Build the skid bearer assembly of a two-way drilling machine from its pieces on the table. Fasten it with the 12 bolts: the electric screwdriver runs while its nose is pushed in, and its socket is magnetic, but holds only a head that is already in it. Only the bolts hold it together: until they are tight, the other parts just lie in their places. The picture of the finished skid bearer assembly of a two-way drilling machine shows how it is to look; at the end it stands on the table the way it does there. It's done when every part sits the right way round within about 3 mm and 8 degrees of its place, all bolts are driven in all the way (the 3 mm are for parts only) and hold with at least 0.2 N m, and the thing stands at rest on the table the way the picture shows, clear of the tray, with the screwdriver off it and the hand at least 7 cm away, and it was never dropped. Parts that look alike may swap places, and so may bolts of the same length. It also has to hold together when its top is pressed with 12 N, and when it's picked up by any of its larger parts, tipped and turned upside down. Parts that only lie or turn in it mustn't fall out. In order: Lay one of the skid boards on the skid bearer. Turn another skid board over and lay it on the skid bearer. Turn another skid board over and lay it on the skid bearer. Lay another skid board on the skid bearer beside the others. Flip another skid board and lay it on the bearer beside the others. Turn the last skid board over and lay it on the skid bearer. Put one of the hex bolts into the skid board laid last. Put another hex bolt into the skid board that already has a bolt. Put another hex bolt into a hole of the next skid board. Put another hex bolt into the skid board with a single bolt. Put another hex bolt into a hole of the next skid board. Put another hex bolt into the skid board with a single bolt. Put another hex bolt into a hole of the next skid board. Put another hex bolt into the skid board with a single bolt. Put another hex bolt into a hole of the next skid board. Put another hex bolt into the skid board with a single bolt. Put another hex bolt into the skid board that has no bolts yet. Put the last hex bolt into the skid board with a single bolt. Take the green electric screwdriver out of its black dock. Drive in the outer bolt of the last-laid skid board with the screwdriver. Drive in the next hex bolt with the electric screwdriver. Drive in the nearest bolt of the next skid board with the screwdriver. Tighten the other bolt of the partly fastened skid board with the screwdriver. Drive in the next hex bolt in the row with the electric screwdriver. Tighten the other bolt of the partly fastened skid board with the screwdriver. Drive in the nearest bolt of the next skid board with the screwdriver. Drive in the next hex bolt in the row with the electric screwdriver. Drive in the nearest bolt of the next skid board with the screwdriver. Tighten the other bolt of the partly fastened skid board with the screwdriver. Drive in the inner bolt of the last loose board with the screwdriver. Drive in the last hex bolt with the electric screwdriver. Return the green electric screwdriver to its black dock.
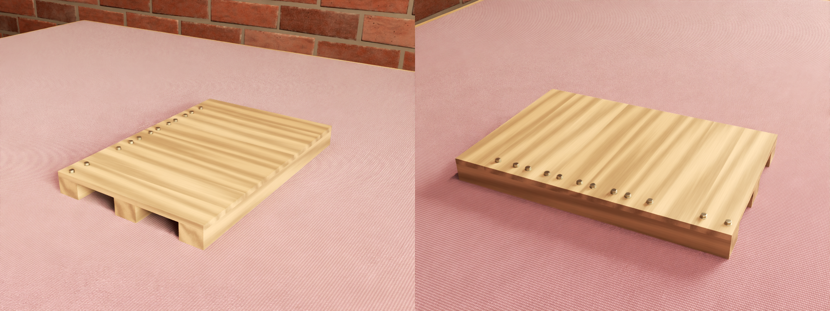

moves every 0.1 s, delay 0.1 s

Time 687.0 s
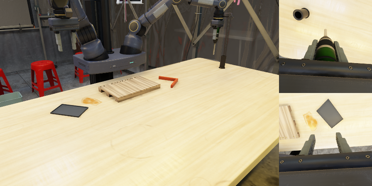C523 R420548480500600500422500437050e399467553 L638562639500600500435500424038e561491637

B509551500
B507543500
B505530500
B503515500
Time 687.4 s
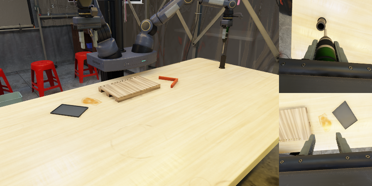C523 R440547491499600499422499437050e418467564 L658562649499600500435500424038e580491648

hold
hold
hold
hold
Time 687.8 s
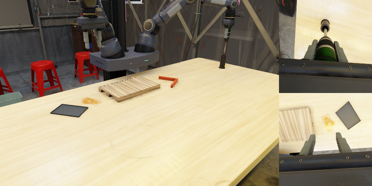C523 R442548492500600500422500438050e422467565 L660561650500600500435500424038e583490649

hold
hold
hold
hold
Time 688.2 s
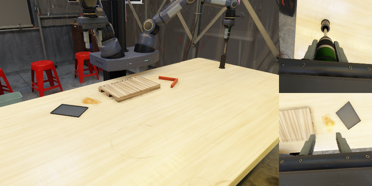C523 R443548493500600499422499437050e422467565 L661562651500600500435500424038e584491649

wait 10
L499499500
L499501500
L498506501
L498511501
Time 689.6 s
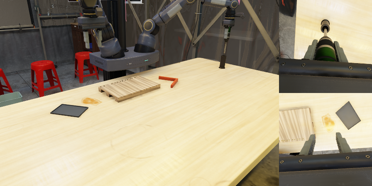C523 R443548493500600499422499437050e422467565 L661563651500600500435500424038e584491649

L499515501
L499519501
L499523501
L499525500
